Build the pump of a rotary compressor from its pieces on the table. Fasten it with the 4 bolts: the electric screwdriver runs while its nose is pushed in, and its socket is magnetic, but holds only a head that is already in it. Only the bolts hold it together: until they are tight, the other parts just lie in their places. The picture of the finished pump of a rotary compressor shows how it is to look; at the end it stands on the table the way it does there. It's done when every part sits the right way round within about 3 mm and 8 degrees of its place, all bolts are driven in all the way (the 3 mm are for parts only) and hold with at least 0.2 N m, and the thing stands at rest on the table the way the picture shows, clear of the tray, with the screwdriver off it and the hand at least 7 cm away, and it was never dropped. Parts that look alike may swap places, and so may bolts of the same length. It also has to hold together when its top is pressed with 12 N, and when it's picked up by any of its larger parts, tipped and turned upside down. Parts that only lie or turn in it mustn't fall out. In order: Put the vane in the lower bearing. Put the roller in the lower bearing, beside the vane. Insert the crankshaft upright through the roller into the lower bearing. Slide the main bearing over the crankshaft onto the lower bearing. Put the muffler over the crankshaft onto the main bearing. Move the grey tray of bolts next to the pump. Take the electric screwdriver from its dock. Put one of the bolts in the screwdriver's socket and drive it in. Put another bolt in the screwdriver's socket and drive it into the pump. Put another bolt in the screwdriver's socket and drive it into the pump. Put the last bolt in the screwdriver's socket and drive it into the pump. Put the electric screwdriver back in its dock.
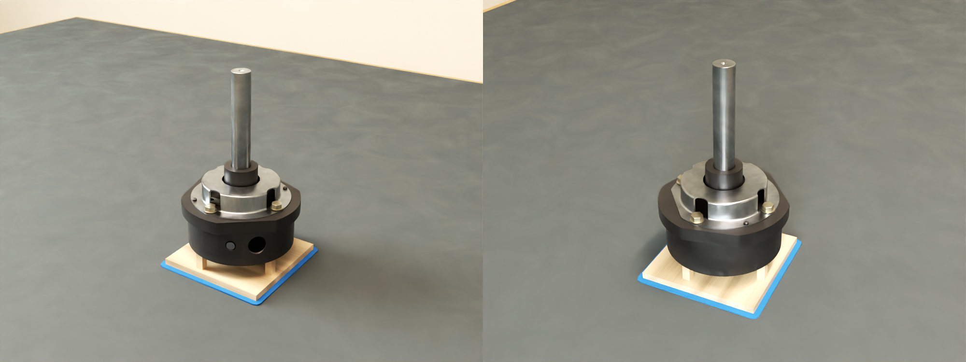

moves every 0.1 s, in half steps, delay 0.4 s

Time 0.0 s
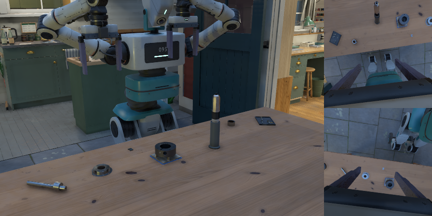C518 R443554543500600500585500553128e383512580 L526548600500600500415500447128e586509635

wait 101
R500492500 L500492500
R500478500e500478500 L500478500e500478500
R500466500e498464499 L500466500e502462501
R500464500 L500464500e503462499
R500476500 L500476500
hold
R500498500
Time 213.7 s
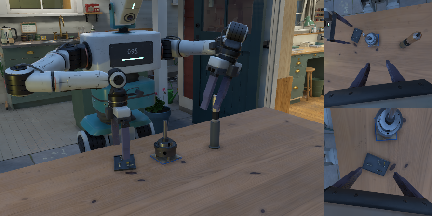C518 R464619504500600499546499411120e392549483 L547581504467595499565523572060e571536578

L552528572518464525500
L541534572521466528500
L523538568523466532500
L508540558525468534500
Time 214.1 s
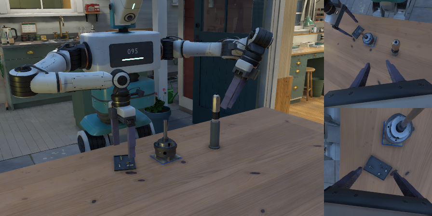C518 R465620506500600500553499415120e394550483 L560584516456590498542522588060e578540588

L498538545523474534500
L492534534521480528500
L491526522516486520500e499514513
L493516512510492513500
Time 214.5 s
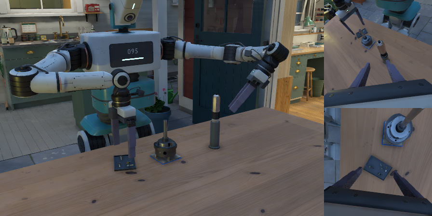C518 R465620505500600500553500416120e394550483 L568592533435576498510511599060e584549604

L496508505504496506500
hold
hold
hold
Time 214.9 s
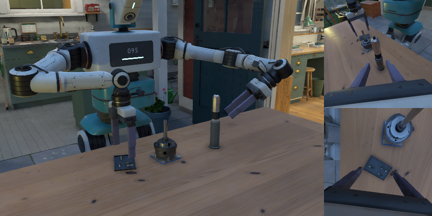C518 R465620505500600500553500415120e394549483 L566598538423564497497500600060e584553607

hold
hold
hold
L497500501500500500494
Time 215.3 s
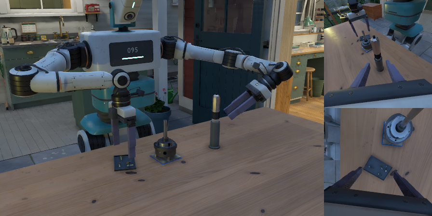C518 R465620505500600500553500415120e394549483 L566598538423564497496500600060e584553607

L489502500
L478506500
L462506501500500500504
L454508502
L449508502
L450506500
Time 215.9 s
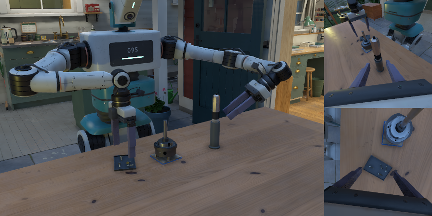C518 R465620505500600500553500415120e394549483 L563599538423564497496500600054e584554609

L461504501
L472502499
L481500498
L487500499
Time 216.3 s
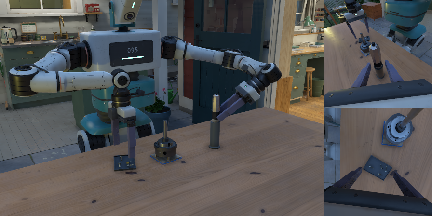C518 R465620505500600500553500415120e394549483 L553601539423564497496499600054e584555613

L494500499
hold
L500500500500500500460
L500500500500500500460
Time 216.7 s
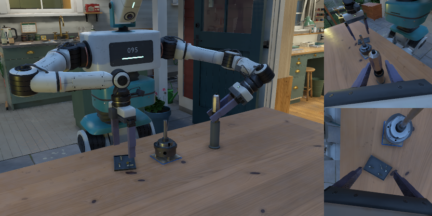C518 R465620505500600500553500415120e394549483 L548601538423564497496499600054e584555614

L500500500500500500460
hold
L502500501500500500468
hold
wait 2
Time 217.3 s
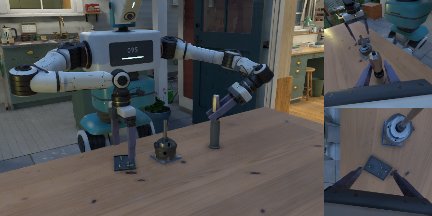C518 R465620505500600500553500415120e394549483 L548601538423564497496500600030e584556614

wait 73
R499500502500498500460 L501498503
R499502502500492500460 L501490503
R499502502500486500460 L499478502
R496504505500476500500 L499460502
R495508507500464500460 L500444500
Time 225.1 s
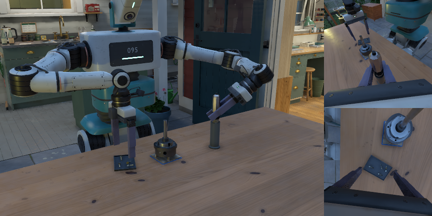C518 R465620505500600500554500416120e394549483 L548601538423564497496500600030e584556614

R495512507500454500460 L500430500
R495512507500448500460 L497420501
R495512507500444500460 L497414503
R495512507500444500466 L496414500
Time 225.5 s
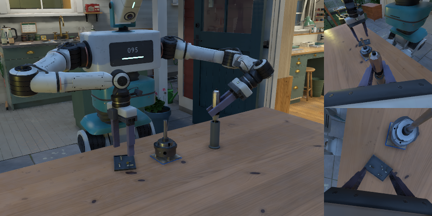C518 R465621506500600500565500424081e393549483 L548595539423564497496499600030e585554615

R494510508500444500500 L489424495
R494510508501444498500 L479438487
R493512506501444498500e496494500 L469458476
R493514506500448500500 L457476464e495490465
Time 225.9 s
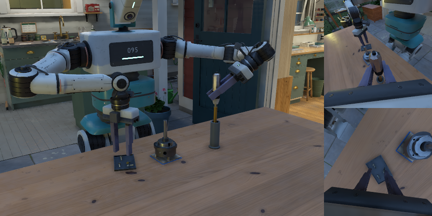C518 R463624508500600500590500457041e393550483 L547577539423564497496499600030e585548614

R495510507500456500500 L441494451
R498506506500464500500 L427506441
R497504503500474500500 L423514437
R497504501500484500500 L423518437
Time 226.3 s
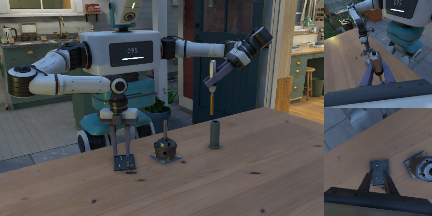C518 R462626509501600500600499498036e392550483 L542566535423564498496499600030e585544610

L423518437
L424518437
L423516437
L424512437
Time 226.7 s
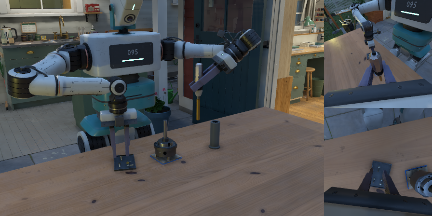C518 R461628510500600500597499522036e392550483 L526568522423564498497499600030e582544598

L436508447
L451506457
L466506473
L478506484498500499500
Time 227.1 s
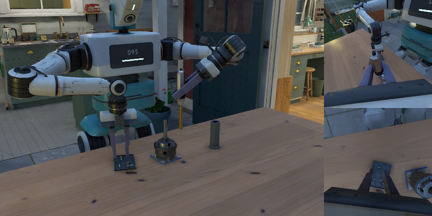C518 R461628510500600500597500524036e392550483 L507572507423564498497499600030e573545580

L490502493
L498500499
hold
hold
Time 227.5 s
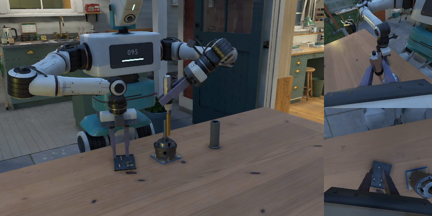C518 R461628510500600500597500524036e392550483 L499573500423564498496499600030e569545574

hold
hold
hold
hold
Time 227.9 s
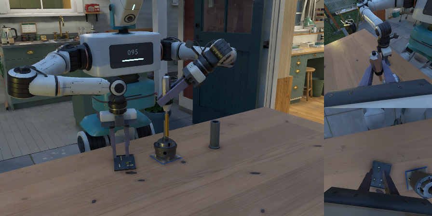C518 R461628510500600500597499524036e392550483 L498573500423564498497500600030e568545573

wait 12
R499500502500500500494
R500500500
R503500499500500500494
hold
hold
hold
hold
hold
R500500500500500500494
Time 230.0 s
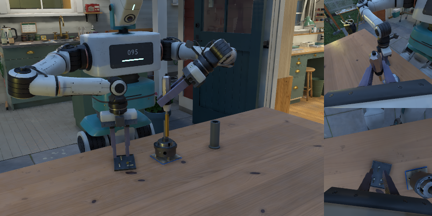C518 R461628510500600500597499524036e392551483 L498573500423564498497500600030e568545573

hold
R500500500500500500494
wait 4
R499500502500500500494
hold
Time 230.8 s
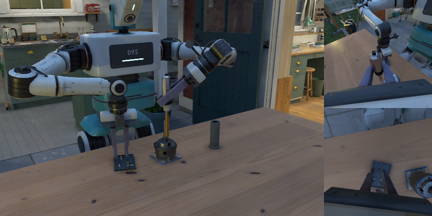C518 R461628510500600500597499524030e392551483 L498573500423564498497500600030e568545573

R500500500500500500494
hold
hold
hold
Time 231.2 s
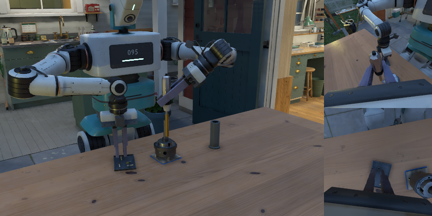C518 R461628510500600500597499524018e392551483 L498573500423564498497500600030e568545573

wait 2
R500504500500500500503
R502508501
R502510501
R500510500
R500512500500500500503
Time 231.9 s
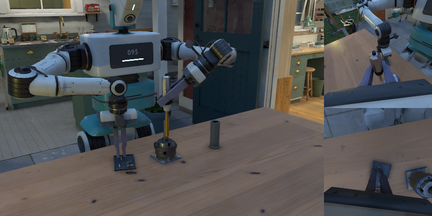C518 R461628510501600500597499524012e392551483 L498573500423564498497500600030e568545573

R501512498500500500495
R501512498
R500510500
R501510503500500500505
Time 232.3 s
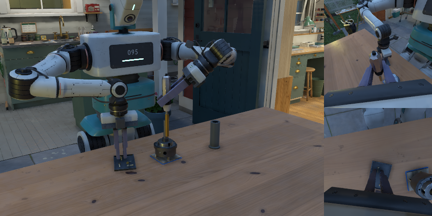C518 R462630510500600501597500524015e392552483 L498573500423564498497500600030e568545573

R502512501
R500500500
hold
hold
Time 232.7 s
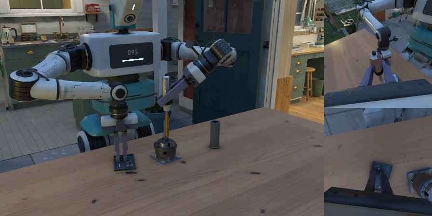C518 R462632510500600500597500524010e392553483 L498573500423564498497500600030e568545573

hold
hold
hold
R502500501500500500497
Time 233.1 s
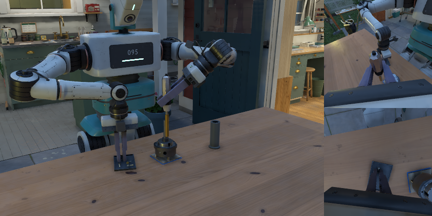C518 R462632510500600501597500524010e393553483 L498574500423564498497500600030e568545573

hold
hold
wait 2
R499500502500500500497
hold
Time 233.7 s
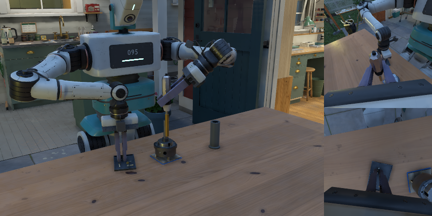C518 R462632510500600501597500524010e393553483 L498573500423564498497500600030e568545573

R500500500
R500500500500500500504
hold
hold
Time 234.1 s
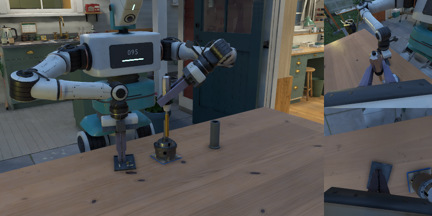C518 R462632510500600501597500524003e393553483 L498573500423564498497500600030e568545573

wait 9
R498498499
R498494499
R502486501501500498500
R504480500505502498500
R509478499513506495500
R513476501522510490500
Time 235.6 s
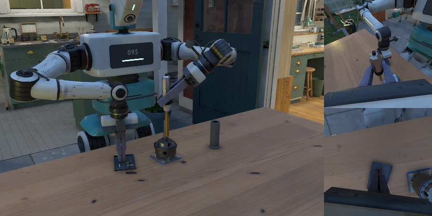C518 R462632510500600501597500524003e393553483 L498573500423564498497500600030e568545573

R520478500531516487500
R526480496541520485500
R530480495548522484500
R533478494550522484500
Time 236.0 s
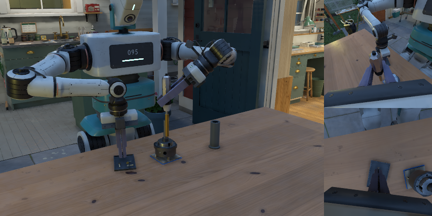C518 R463628510504600507598495520003e391551483 L498573500423564498497500600030e568545573

R532476496551520487500
R531474498552520490500
R531474498552520490500
R529474497553518492500
